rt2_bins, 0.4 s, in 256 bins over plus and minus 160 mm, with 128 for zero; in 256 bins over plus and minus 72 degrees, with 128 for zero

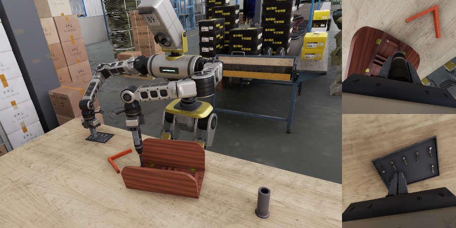R 346 -436 775, 0 0 -100, -4 100 0, 1. L 464 42 944, 1 0 -100, -86 -52 0, 38. Base. Camera 1087 664 1462, -74 -52 -43, -53 84 -10

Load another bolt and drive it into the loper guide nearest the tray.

0 127 128 127 128 128 128 255 128 128 128 128 128 128 255 128 128 128
